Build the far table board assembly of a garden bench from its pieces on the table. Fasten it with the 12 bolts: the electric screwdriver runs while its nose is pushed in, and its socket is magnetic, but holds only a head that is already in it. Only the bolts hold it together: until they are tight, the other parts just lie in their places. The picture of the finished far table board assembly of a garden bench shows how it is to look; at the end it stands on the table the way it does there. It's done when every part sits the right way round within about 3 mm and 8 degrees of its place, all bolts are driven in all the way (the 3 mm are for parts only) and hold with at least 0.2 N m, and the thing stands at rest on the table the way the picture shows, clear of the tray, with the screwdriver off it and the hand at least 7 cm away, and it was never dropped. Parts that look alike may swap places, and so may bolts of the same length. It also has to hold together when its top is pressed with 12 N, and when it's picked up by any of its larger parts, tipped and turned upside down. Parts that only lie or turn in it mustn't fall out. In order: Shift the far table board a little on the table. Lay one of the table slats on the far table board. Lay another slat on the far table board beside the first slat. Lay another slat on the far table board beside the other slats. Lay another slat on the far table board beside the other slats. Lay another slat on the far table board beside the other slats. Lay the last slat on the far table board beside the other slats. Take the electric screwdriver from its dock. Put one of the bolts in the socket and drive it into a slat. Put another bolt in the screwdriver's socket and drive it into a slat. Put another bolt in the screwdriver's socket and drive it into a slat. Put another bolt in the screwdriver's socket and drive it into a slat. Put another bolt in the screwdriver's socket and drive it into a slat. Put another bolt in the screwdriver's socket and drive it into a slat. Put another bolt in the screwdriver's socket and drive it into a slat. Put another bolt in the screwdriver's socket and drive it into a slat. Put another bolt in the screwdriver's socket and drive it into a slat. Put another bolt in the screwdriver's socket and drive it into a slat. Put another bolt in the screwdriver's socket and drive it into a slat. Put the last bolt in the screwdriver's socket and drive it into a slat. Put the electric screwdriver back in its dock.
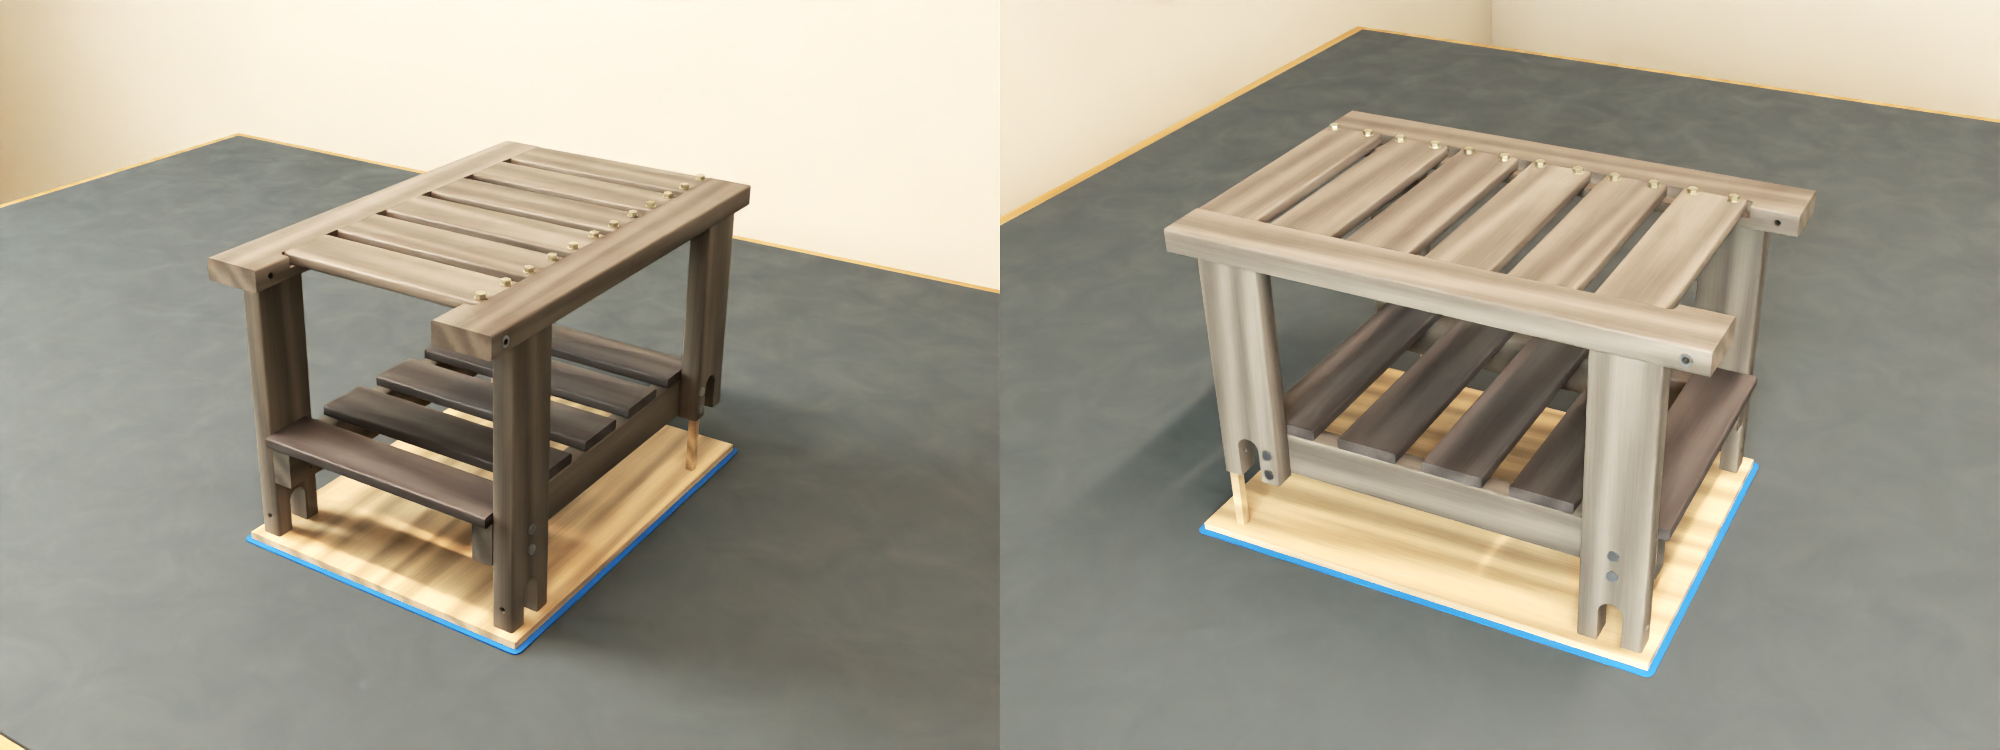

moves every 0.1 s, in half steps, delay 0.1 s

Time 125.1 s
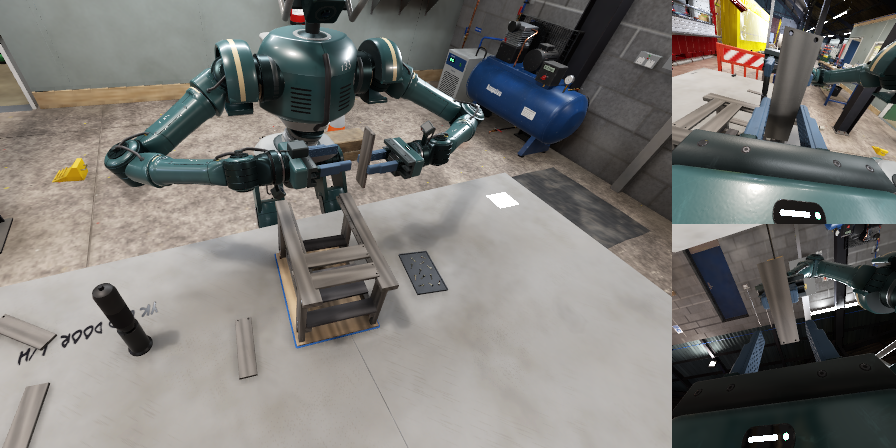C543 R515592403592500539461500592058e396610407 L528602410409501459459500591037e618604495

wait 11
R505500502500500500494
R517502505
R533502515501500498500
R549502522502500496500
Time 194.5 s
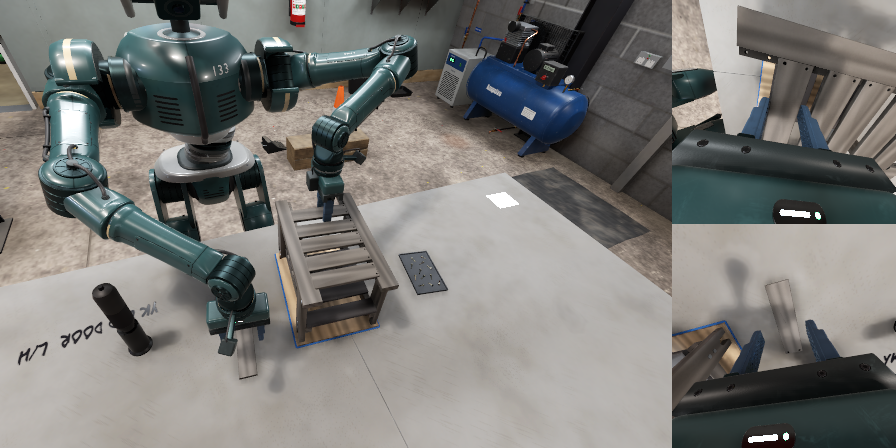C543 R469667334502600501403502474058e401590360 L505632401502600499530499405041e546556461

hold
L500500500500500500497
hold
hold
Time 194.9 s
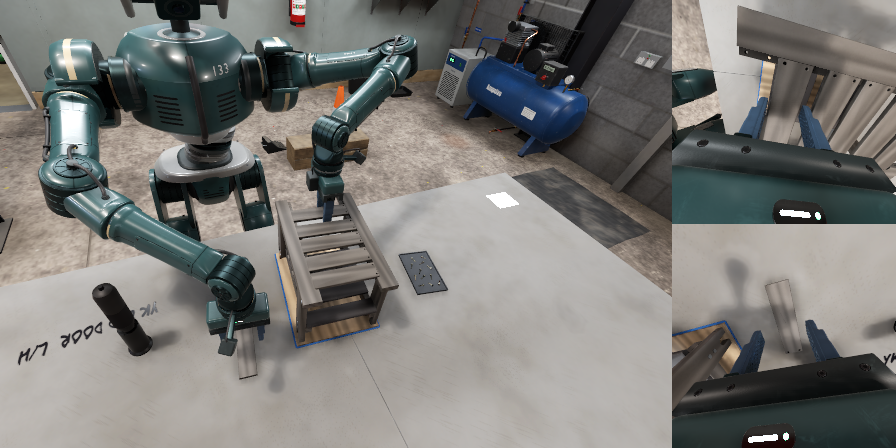C543 R469667334502600501403502474058e401590360 L505632401502600499530499405043e546556461

hold
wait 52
R501504498500500500494
R501512498
R498524499
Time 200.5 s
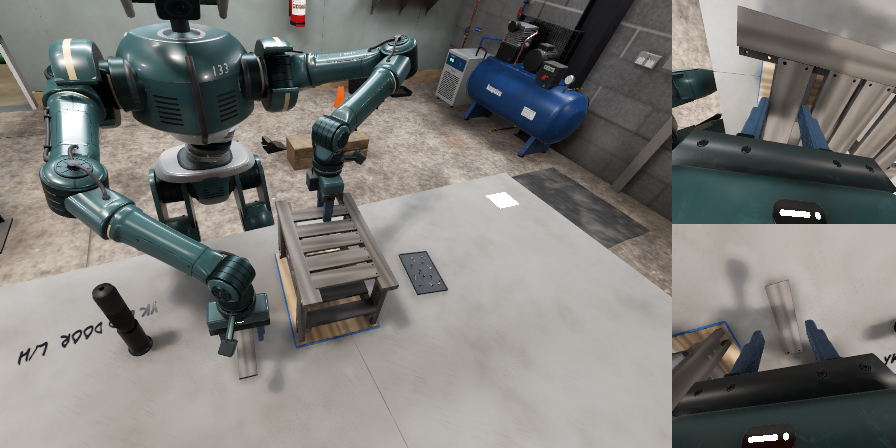C543 R469667334502600501403502474053e401591360 L505632401502600499530499405042e546556461

R497536497
R499544497500498500500
R498548499
R497542501
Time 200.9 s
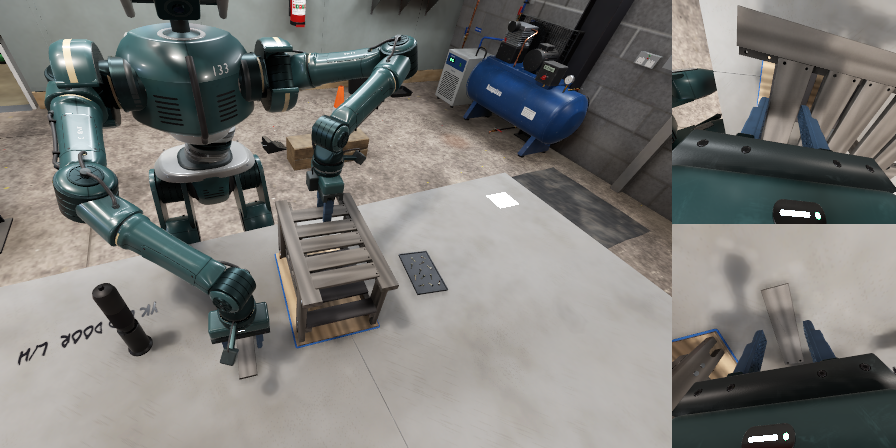C543 R469676333502600501404502473052e403595361 L505632401502600499530499405042e546556461

R500530500
R502518501
R500510500
R500506500
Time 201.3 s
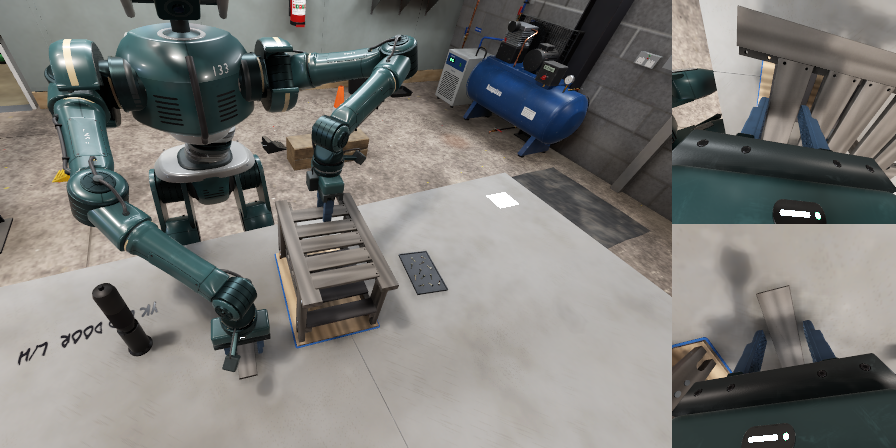C543 R469682333502600501404502473052e405599364 L505632401502600499530499405042e546556461

R501504498
R500502500
hold
hold
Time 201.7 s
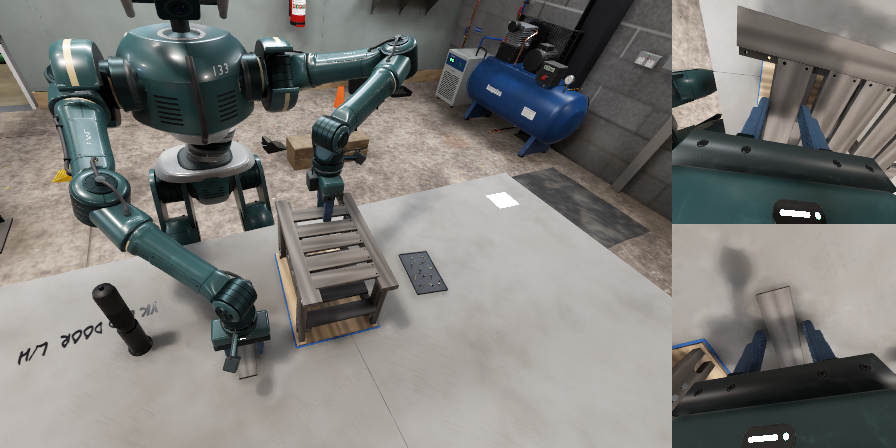C543 R469682333502600501404502473052e405600364 L505632401502600499530499405042e546556461

hold
R501500498500500500479
hold
hold
R499500502
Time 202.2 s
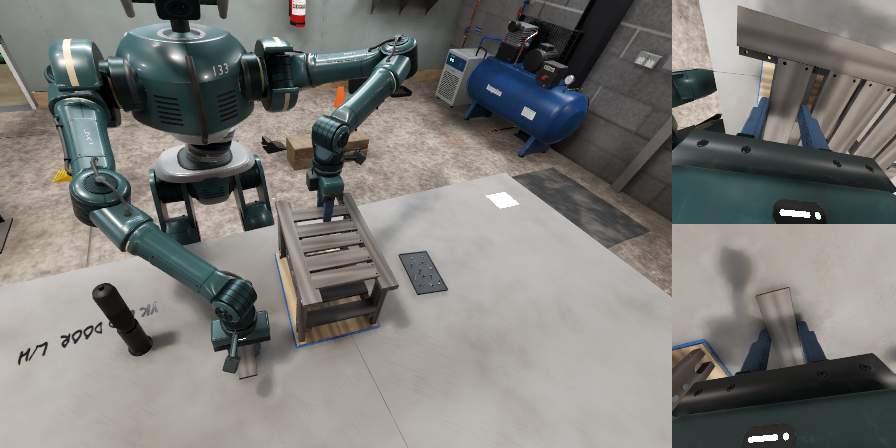C543 R469682333502600501404502473038e405600364 L505632401502600499530499405042e546556461

hold
hold
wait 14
R500494500 L499494502
R500486500 L499486502
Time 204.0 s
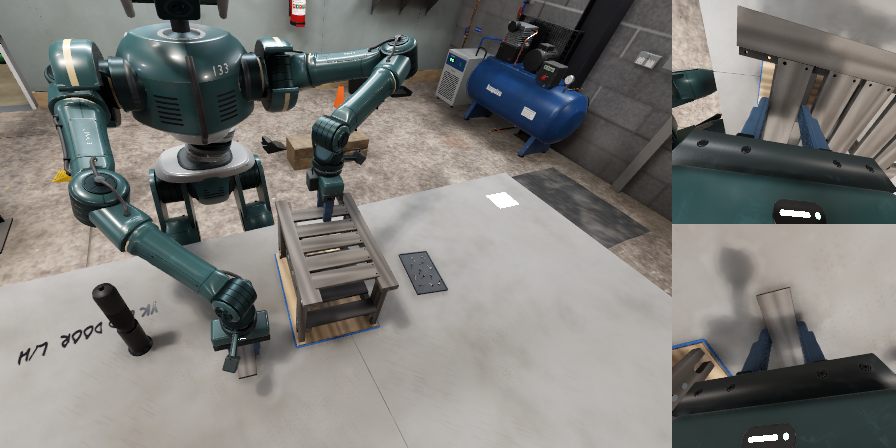C543 R468682333502600501404502473037e405600364 L505632401502600499530499405042e546556461

R497470503 L496470498499502502500
R493456510501502498500 L492456492498506504500
R490438522508512488500 L483452488492530512500
R488424536516526474500 L471460487484558526516
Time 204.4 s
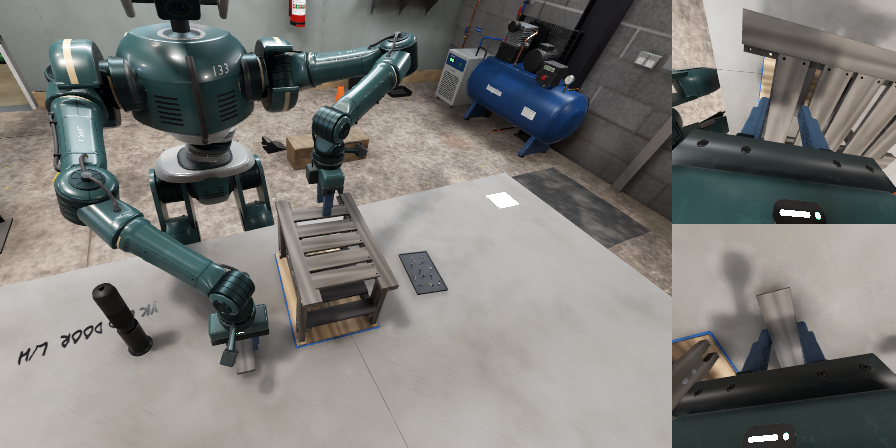C543 R468676334502600500404502474037e401596361 L504626400500600499528499404042e546555463

R486416546526540461500 L467466485475574531500
R484414550536548455500 L468470484468578532500
R482412551543550453500 L468470484463578529500e511528535
R483408554548550456500 L466470483456576526500
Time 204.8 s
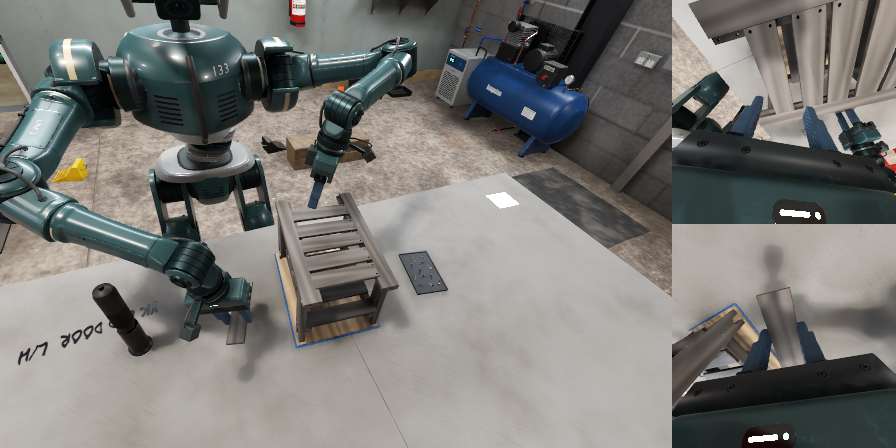C543 R465658343530594513405530504037e377590353 L498617398476596488479482404058e549560470

R482404555554546456500 L466470483450572524500
R482402555558542458500 L466472483445570521500
R483402554561538461500 L466472483440566517500
R479400552567534462500 L468472484436564515500
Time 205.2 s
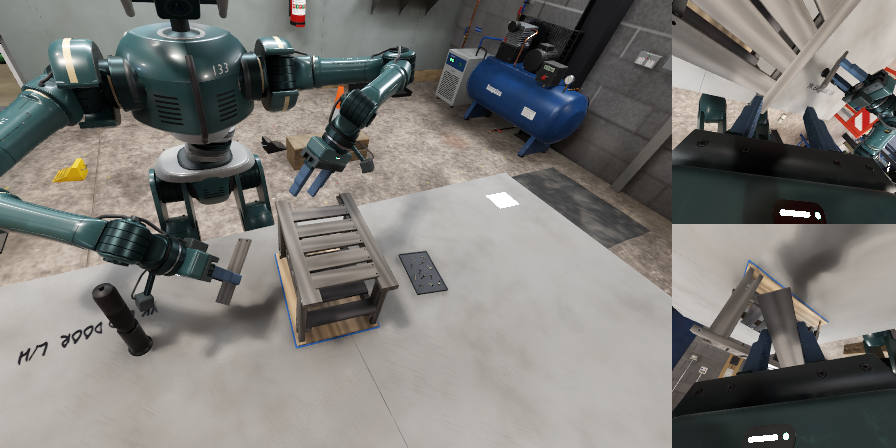C543 R461637355565570528427547550037e352592355 L491611396449582476440446441058e550567476

R478400549569528463500e424526534 L468472484432560516500
R479400548571522464500 L469470482426554513500e501526512
R481404546572516466500 L468470484423546512500
R482408545569510467500 L468468484419542510500
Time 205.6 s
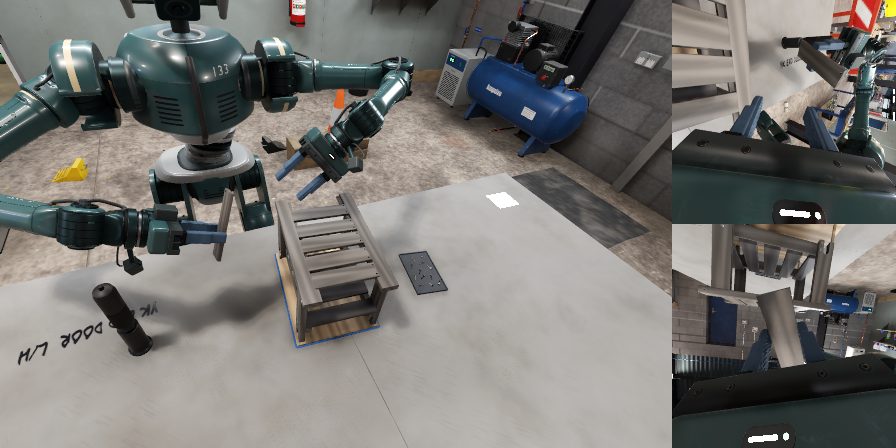C543 R456615366587532538453529583037e335597362 L485606393428560467435425506058e551573479

R497428540553506475500 L468468484418538507500
R517456531531502485500 L468468484414532506500
R522480521514500493500 L471468483412526507500
R514494508 L472470483410520506500
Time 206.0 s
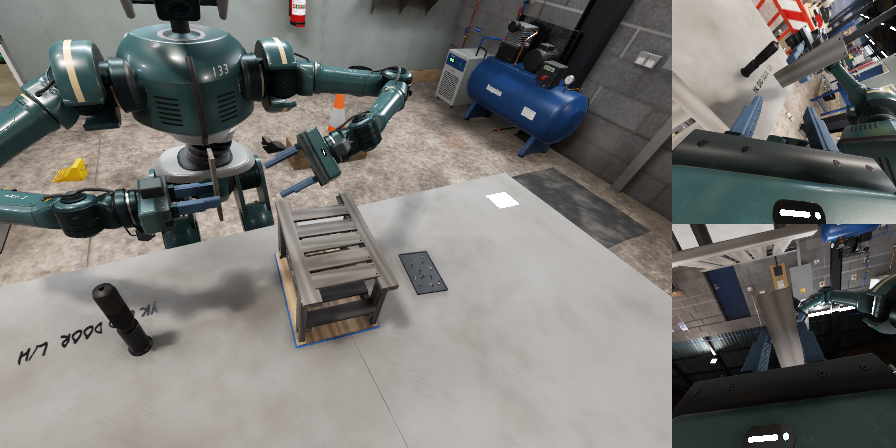C543 R455600374592501540460502592037e331604366 L479600389414533461449444566058e551580479

R505500502 L468474484417512505500e497540481
R502500501 L463478486429506503500
L472486490455502502500
L487494494481500503500
